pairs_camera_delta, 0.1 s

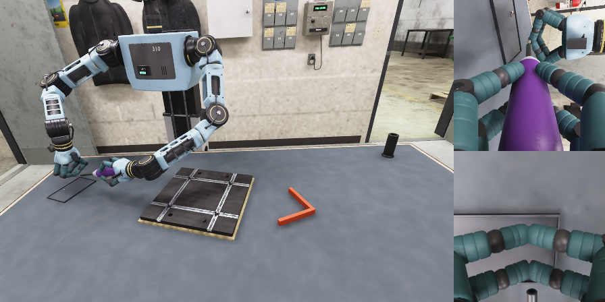R -634 105 987, -6 86 50, 35 -45 82, 0, tips 19 -6 107, 19 5 107, -19 5 107, -19 -6 108. L -454 80 899, -89 11 44, -24 -94 -25, 9, tips 19 13 130, 19 -12 129, -19 -10 129, -19 11 129. Base. Camera 548, -5 -89 -46

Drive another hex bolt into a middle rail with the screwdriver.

R: position x=+1 y=+0 z=+0 rotation rx=+0.0 ry=-0.2 rz=-0.1 thumb thumb_x=+0 thumb_y=+5 thumb_z=-4 index index_x=+0 index_y=-8 index_z=-6 middle middle_x=+0 middle_y=-9 middle_z=-7 ring ring_x=+0 ring_y=+9 ring_z=-7 | L: position x=+0 y=-1 z=+0 rotation rx=+0.1 ry=+0.0 rz=+0.0 grip=-9 thumb thumb_x=-2 thumb_y=-10 thumb_z=-4 index index_x=+3 index_y=+20 index_z=-10 middle middle_x=+3 middle_y=+18 middle_z=-9 ring ring_x=+3 ring_y=-17 ring_z=-8 | base forward=+0 left=+0 turn_left=+0.0
